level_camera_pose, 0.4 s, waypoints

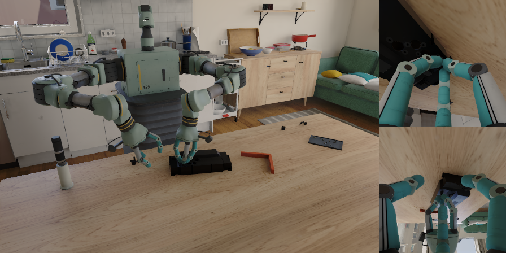R -152 512 872, 41 89 19, 5 -23 97, 64, tips 0 -40 147, 35 20 147, -35 20 147. L -27 560 924, -15 98 -11, 6 -10 -99, 3, tips 0 7 145, 10 -3 145, -11 -3 147. Base. Camera 625, 0 41 91, 100 1 0
R462628468541589519505477597064t500500500i500500500m500500500 L493640481485598489506490401003t500500500i500500500m500500500 B500500500

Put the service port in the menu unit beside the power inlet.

L493641481495599490505490401000t500499500i495500499m510503495
